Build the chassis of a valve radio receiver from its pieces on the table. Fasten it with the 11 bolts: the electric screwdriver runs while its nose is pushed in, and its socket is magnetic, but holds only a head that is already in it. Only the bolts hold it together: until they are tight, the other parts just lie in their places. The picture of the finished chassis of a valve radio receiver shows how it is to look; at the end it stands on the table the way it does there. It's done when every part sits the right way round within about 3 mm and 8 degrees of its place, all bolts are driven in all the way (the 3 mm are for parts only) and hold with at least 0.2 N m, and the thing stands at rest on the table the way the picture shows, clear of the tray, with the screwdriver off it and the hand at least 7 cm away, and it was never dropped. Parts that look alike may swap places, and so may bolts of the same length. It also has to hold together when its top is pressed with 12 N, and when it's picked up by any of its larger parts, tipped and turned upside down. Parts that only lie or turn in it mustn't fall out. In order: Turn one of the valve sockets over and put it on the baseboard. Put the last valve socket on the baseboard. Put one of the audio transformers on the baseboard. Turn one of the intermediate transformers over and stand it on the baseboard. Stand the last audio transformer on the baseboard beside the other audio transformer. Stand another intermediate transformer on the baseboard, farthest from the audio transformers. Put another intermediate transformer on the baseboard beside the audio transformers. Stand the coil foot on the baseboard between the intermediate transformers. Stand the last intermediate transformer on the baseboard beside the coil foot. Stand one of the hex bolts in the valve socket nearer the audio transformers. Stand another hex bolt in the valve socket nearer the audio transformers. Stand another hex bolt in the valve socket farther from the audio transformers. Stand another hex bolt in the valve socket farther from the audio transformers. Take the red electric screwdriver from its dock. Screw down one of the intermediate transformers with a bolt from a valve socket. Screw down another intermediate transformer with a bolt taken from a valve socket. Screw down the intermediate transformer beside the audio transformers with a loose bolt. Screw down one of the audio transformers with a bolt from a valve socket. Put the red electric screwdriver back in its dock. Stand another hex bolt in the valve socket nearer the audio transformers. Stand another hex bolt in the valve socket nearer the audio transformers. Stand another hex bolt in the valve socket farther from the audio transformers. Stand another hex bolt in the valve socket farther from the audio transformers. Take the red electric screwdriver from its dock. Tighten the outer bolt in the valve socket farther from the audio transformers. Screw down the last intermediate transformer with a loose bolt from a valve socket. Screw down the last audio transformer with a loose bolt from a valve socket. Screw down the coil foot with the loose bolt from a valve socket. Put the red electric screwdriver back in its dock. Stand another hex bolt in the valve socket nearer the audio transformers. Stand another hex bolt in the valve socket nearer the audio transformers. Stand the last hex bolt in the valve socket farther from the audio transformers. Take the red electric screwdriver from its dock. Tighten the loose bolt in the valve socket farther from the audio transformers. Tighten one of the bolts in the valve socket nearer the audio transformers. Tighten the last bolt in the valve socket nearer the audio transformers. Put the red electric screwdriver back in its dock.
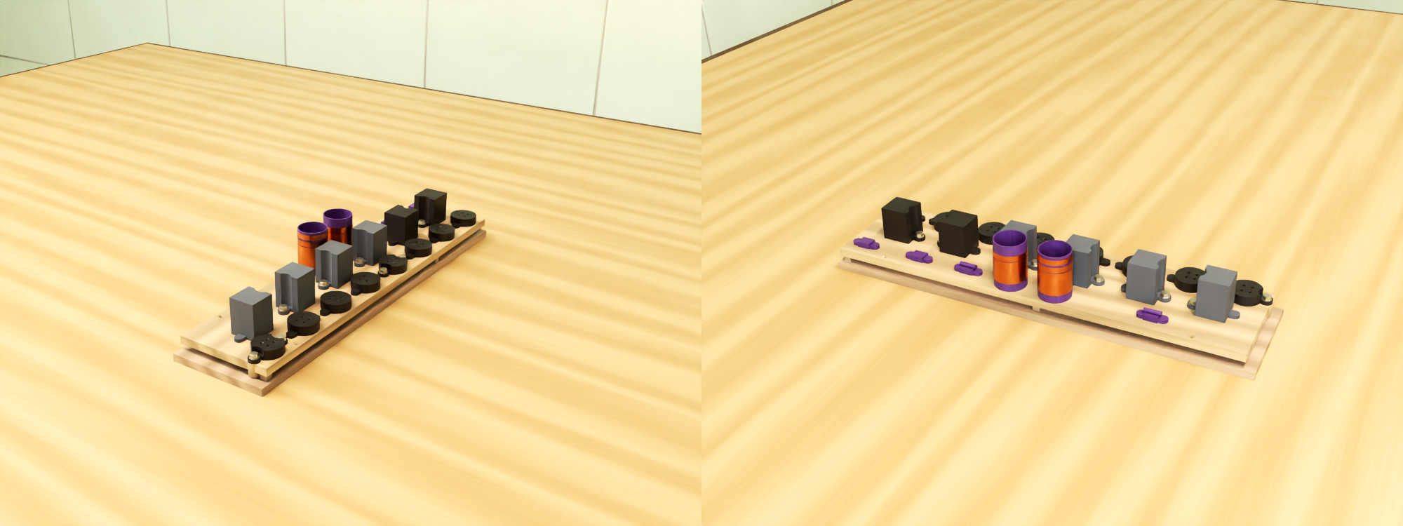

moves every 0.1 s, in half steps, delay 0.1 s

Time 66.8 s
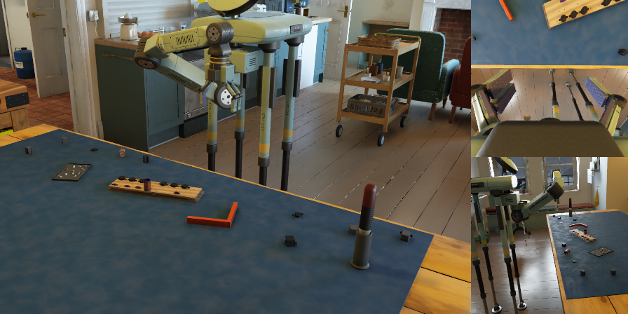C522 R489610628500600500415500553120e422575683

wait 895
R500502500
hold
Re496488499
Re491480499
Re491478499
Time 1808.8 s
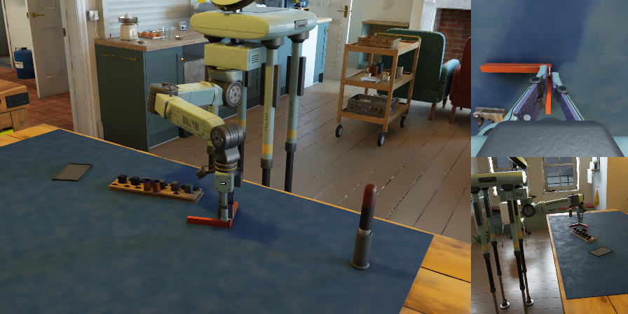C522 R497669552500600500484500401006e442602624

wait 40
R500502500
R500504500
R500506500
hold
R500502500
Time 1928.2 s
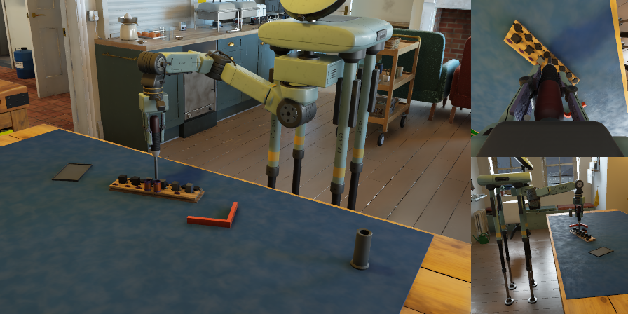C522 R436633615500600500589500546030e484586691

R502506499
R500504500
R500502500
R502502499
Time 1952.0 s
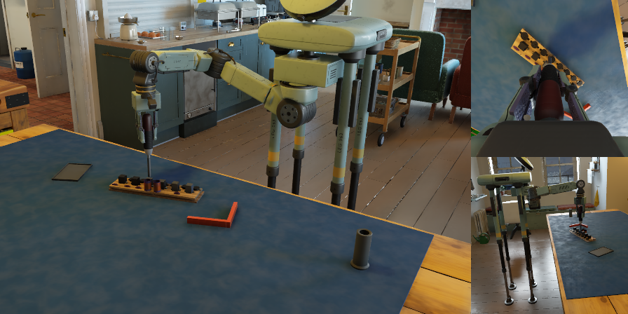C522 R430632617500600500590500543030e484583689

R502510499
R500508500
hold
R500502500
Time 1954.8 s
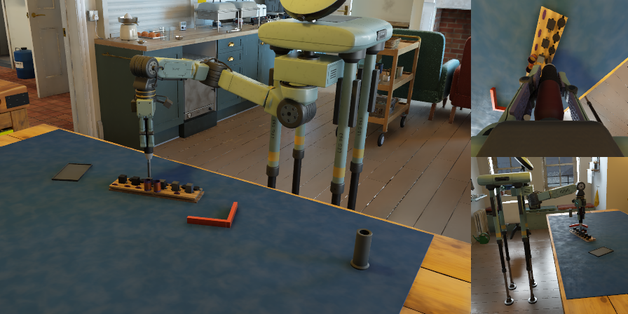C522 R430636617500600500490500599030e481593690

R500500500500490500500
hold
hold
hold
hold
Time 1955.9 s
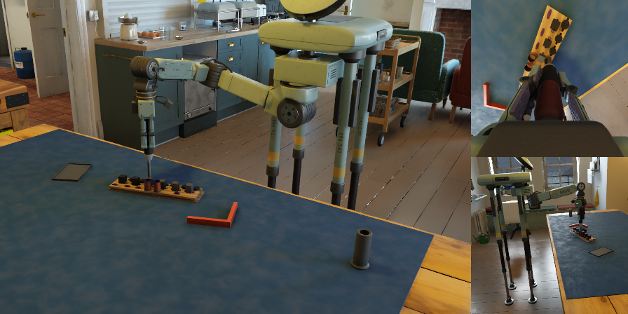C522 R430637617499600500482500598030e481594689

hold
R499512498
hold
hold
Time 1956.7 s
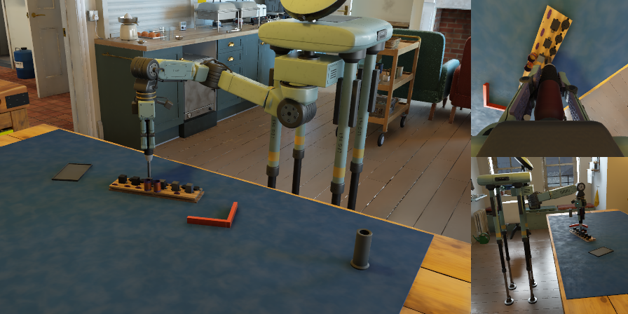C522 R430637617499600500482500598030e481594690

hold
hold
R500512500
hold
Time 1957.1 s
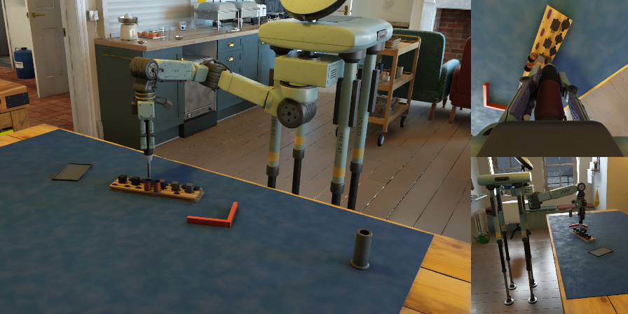C522 R430637617500600500482500598030e480594689

R498512501499500498500
R500512500
R500512500
hold
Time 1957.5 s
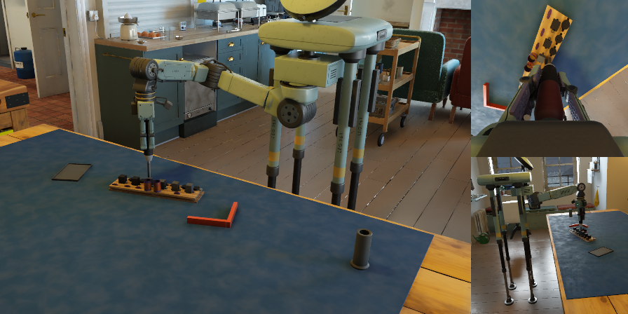C522 R430637617500600500482500598030e480595689

R499512498
hold
R499514498
hold
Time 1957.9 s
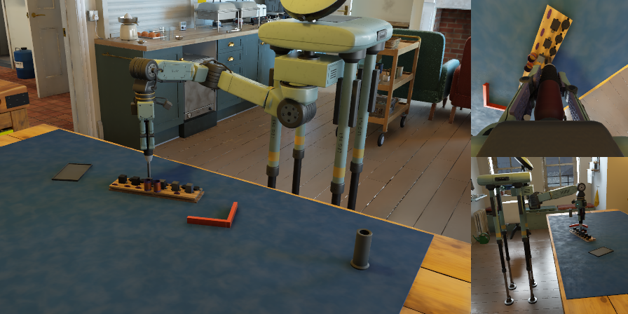C522 R430638617500600500482500598030e480595689

R500514500
hold
hold
R500516500
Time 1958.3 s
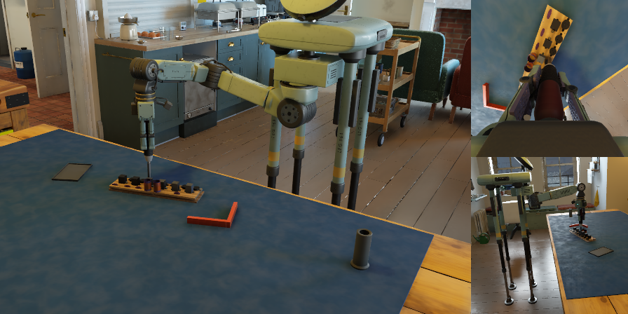C522 R430638617500600500482500598030e480595689

hold
hold
R500516500
hold
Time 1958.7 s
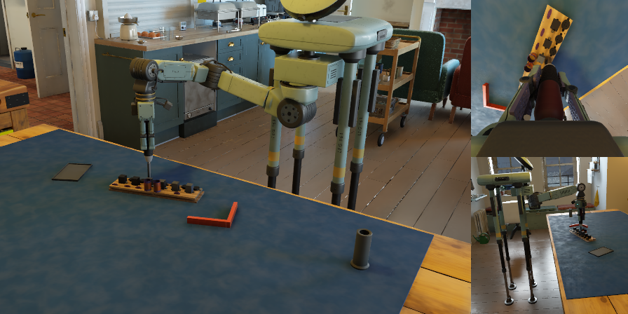C522 R430638617500600500482500598030e480595689

hold
R500516500
hold
hold
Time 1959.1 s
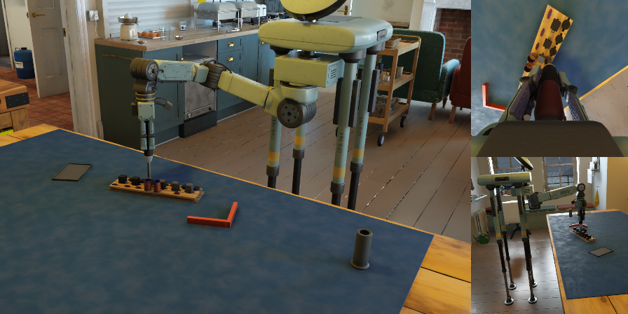C522 R430638617500600500482500598030e480595690

hold
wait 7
R498514501
R500508500
R496502501
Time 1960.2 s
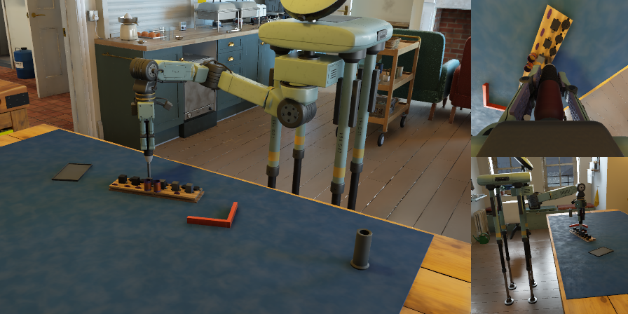C522 R430638617500600500482500598030e480595690

R489498504499500490500
R478502505497500484500e490500480
R475508506496500480500e489492476
R473508506495500478500e489490472
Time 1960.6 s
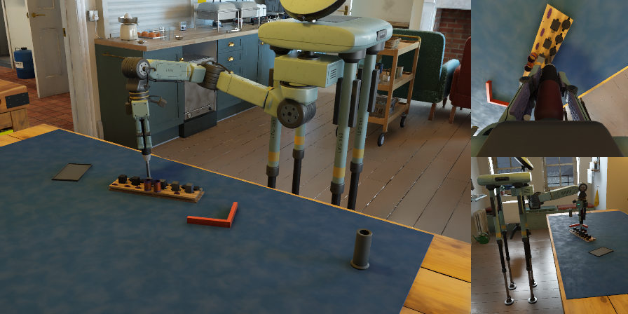C522 R426637618509600498482504598030e479595687

R473508508495500478500
R475510508495500478500
R473510508495500478500e483504459
R473512508495500478500
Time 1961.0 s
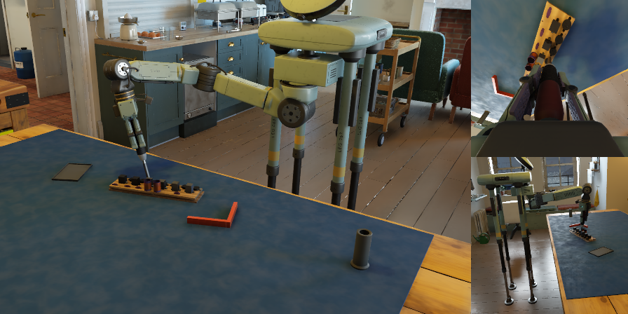C522 R420638619525597493484511598030e475595680

R473512506496500480500
R476510505497500482500
R486500502
R494492502
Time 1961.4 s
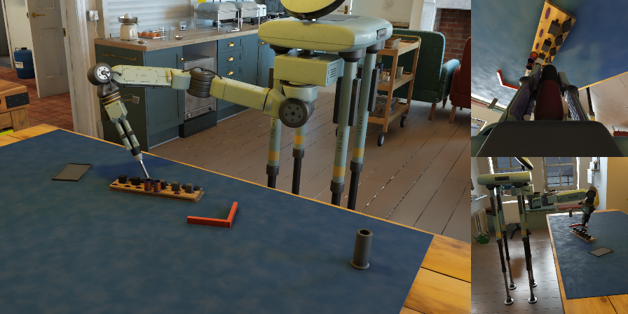C522 R415640621540591490486517598030e471598667

R498490501
hold
hold
hold
hold
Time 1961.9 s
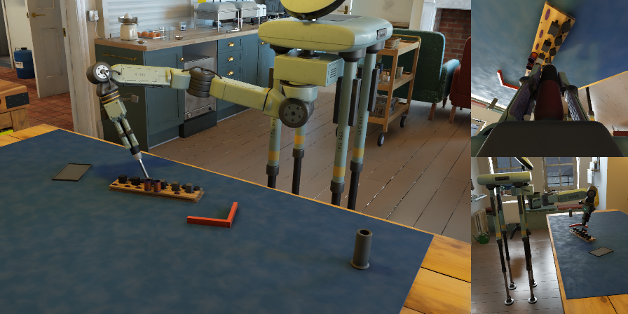C522 R415639621538592490486516598030e471597667

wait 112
R502494501501500502500
R510488499502500508500e511480524
R520476496503500518500
R533464492506500527500
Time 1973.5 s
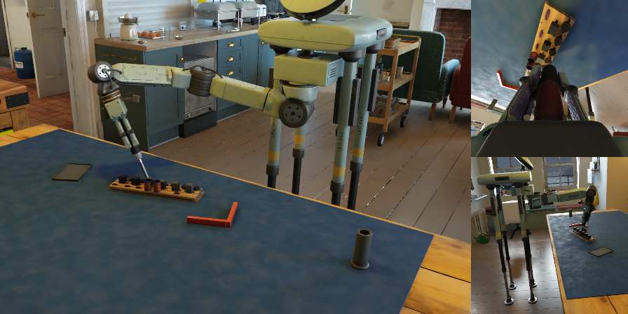C522 R415638621536593491485515598030e472595669

R539454490507500531500
R535444491506500525500
R529436491505500515500
R526424484502500508500
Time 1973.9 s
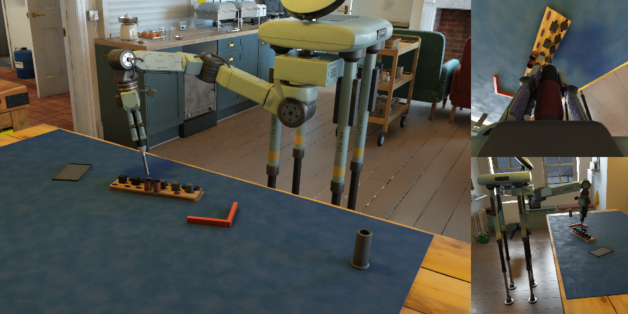C522 R423629619515599496483506598030e479585681

R534424473e507476488
R554452458500500500500
R573480446501500502500e504494501
R581490444e501502502
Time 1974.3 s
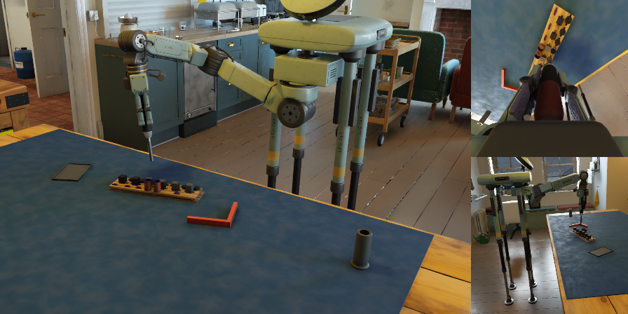C522 R431615613511599497483505598030e481579680

R584488445500502500500
R582490446e495502489
R581492444500500500500
R581494444
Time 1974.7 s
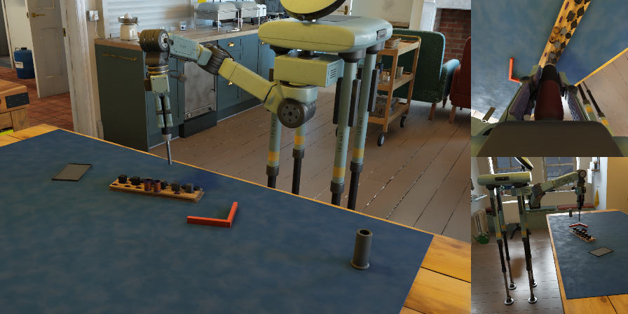C522 R449613601509600498484504599030e481579680

R585494443500500500500e492496473
R585494443e485504465
R584494441500500500500e485502459
R588492440
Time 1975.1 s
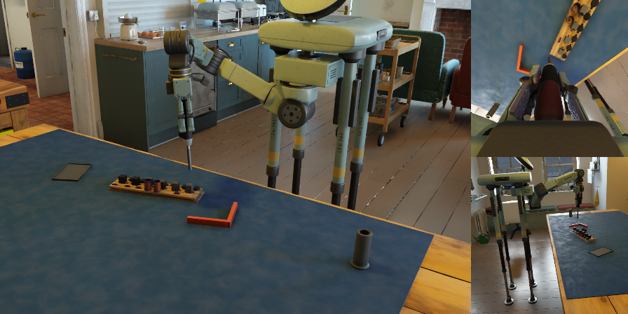C522 R467612588508600498484503599030e480578674

R587490444501502502500
R583490443
R581492444e492492440
R581492444500500500500e488500433
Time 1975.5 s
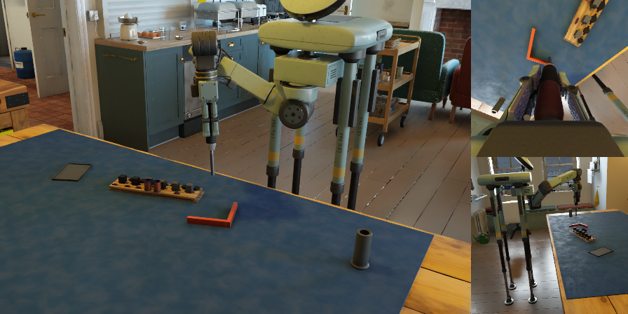C522 R486611576507600499484502599030e479574663

R582492446
R582490446499500502500e498496425
R583490443e500502418
R582492439e507498412
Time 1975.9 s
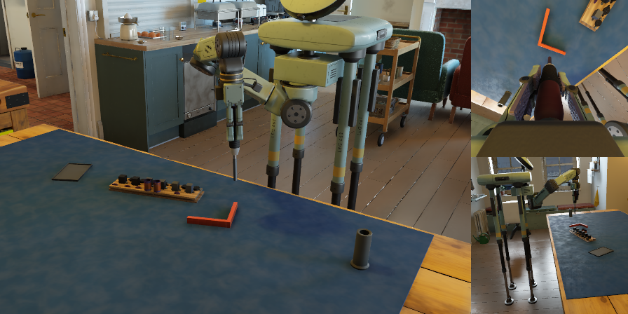C522 R506609562505600499484502599030e477573643

R582492439500500500500e509502405
R581492442501500502500
R583492443e526494413
R584494445499502502500e526508408
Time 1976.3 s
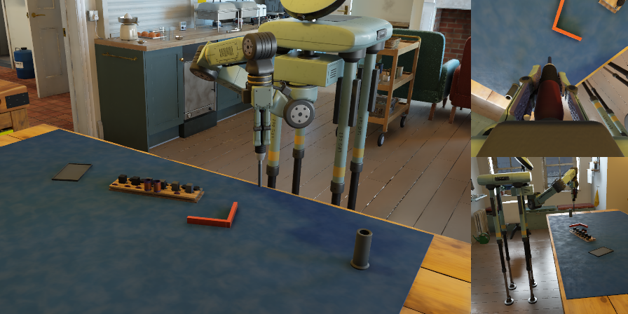C522 R522608550505600499484501599030e480572628

R585496443
R583494443
R583488443500500500500e553490419
R577490445e551510415
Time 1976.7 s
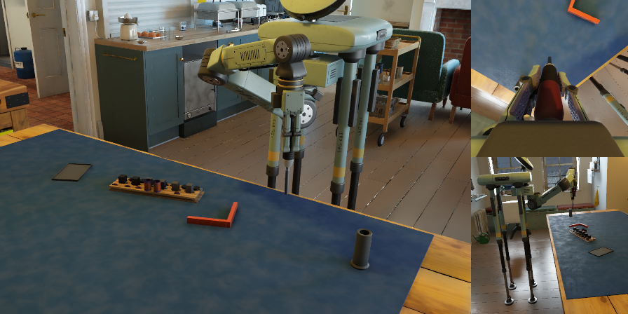C522 R541607538503600500485501599030e488572608

R579494444499500502500
R581496444
R581490444
R581490444498500501500
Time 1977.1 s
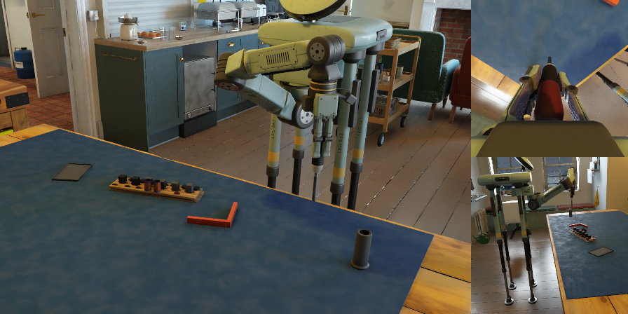C522 R558606526502600500485500599030e501572591

R579492444499500502500
R581496444
R578506447
R561524460498500501500
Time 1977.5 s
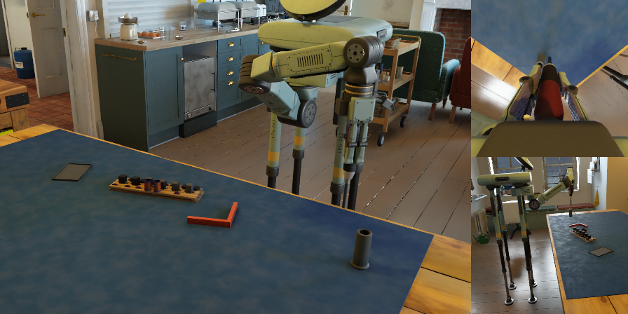C522 R576604513500600500485500599030e519571578

R540540473
R519552486
R503558495
R500564500
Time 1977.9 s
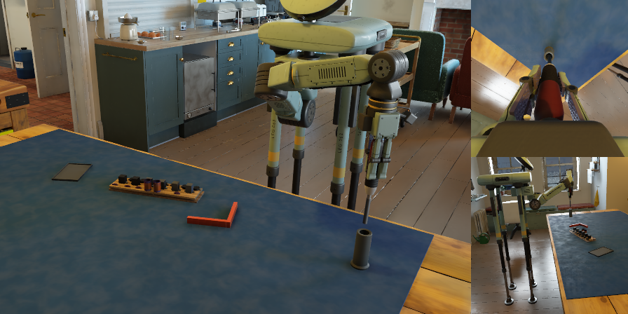C522 R586613507500600500485500599030e528575572

R502564501
R504562501
R502556501
R500544500
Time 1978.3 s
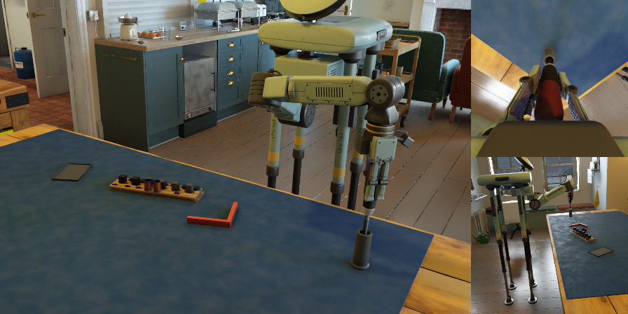C522 R587627507500600500485500599030e524581570

R498530501
hold
hold
hold
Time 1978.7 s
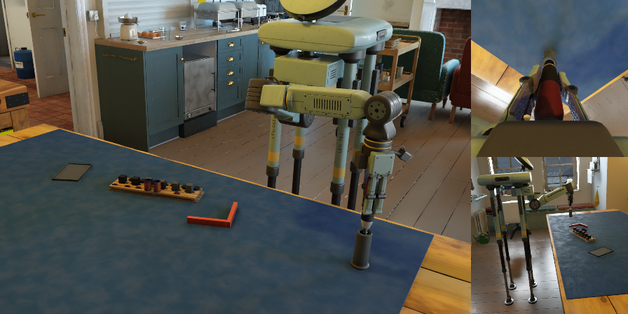C522 R586635507500600500485500599030e522584570

R500498500
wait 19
R500500500
R500506500
R498510501
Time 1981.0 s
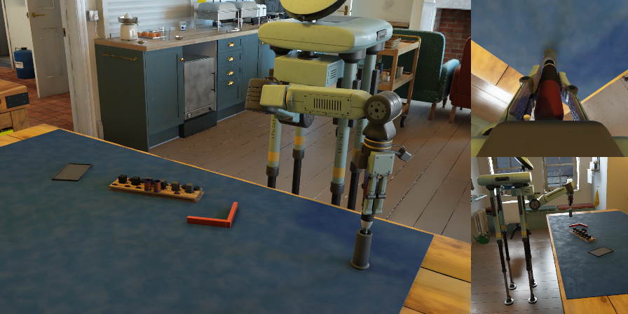C522 R586635507500600500485500599030e522584570

R498510501
R498510501
R500510500
R499508498
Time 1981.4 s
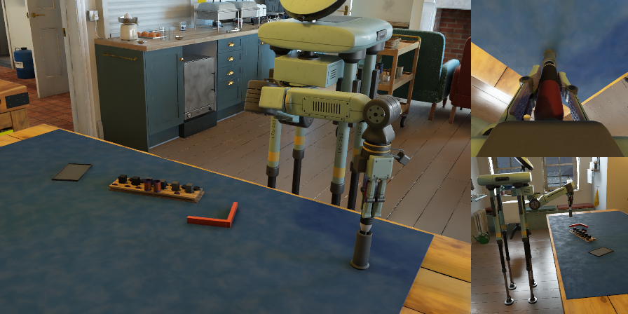C522 R586637507500600500485500599030e521586569

R500508500
R500508500
R500506500
R500506500
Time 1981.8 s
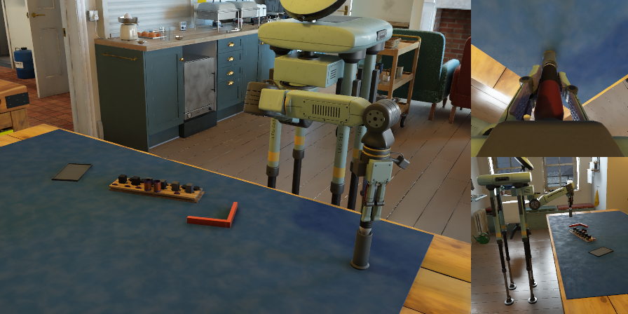C522 R586640507500600500485500599030e521587569

R500506500
R501504502
R500498500
hold
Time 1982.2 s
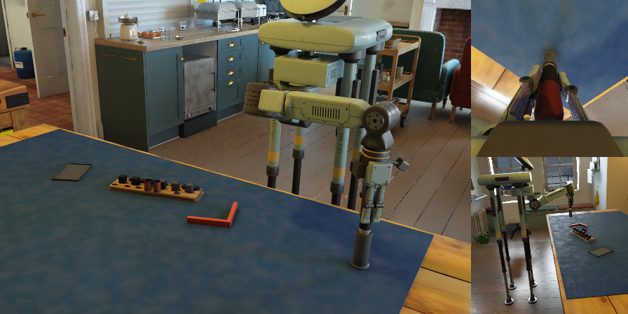C522 R586641507500600499485501599030e521587569

hold
hold
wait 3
R502500499500500500514
hold
